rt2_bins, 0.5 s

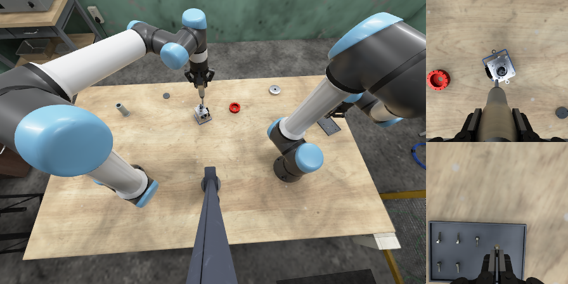R 348 -711 59, -4 10 -99, 91 40 0, 2. L 450 21 251, 0 0 -100, 0 100 0, 37. Camera -103 -4 839, 38 -2 -92, -6 -100 0

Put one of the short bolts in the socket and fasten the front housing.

0 149 206 147 169 148 132 255 127 128 127 128 128 128 172
